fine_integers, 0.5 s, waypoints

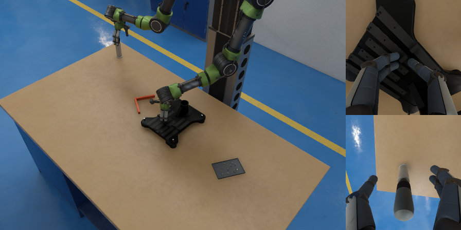R 159 -692 163, 0 0 -100, 97 26 0, 114, tips 0 -66 146, 12 65 147, -12 65 147. L 418 -22 54, 6 -2 -100, -77 -63 -3, 18, tips 0 18 146, 12 -17 147, -12 -17 147. Base. Camera 1298 857 1330, -52 -48 -71, -69 72 2
15883,-69207,16306,-19115,-24881,-32,11355,0,-6612,14596,1152,6453,14704,-1152,6454,14688,41836,-2187,5434,-28282,13428,-934,1799,0,1828,14555,1151,-1685,14675,-1152,-1678,14686,0,0,0

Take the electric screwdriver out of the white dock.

17208,-72917,13906,-19258,-24847,-31,7785,0,-4703,14596,1151,4504,14696,-1151,4481,14681,41895,-2144,5255,-28266,13415,-949,1914,0,1996,14596,1151,-1698,14670,-1151,-1652,14662,2,-4,2
